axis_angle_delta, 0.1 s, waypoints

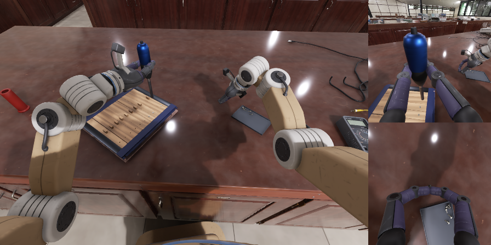R 621 -274 47, 44 5 -90, 41 -90 15, 0, tips 0 -7 129, 0 6 130. L 583 21 265, 77 -61 -18, -61 -79 6, 12, tips 0 -9 150, 0 -38 157. Base. Head -8 50. Camera 104 -11 545, 63 -9 -77, -14 -99 0

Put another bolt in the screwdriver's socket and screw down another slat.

right position: 2.8 7.4 0.8; rotation: 0.37 -0.83 0.42 13.8; gripper: 0.1; thumb: 0.0 0.2 0.0; index: 0.0 -0.4 -0.3
left position: 0.0 0.0 0.1; rotation: 0.93 -0.35 -0.06 0.1; gripper: 0.0; thumb: 0.4 -4.9 -4.1; index: -0.4 6.4 -1.7
base: 0.0 0.0 0.0
head: 0.1 0.0
